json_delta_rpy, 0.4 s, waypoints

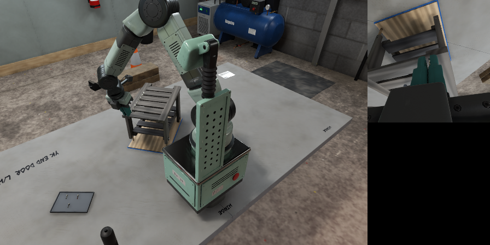R 394 112 992, 16 -29 -94, 86 51 -1, 6. Camera -491 473 1644, 63 -48 -61, -62 -79 -2

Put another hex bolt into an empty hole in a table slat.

{"arm": {"position": {"x": 0.7, "y": -3.1, "z": -7.2}, "grip": 0.00}}
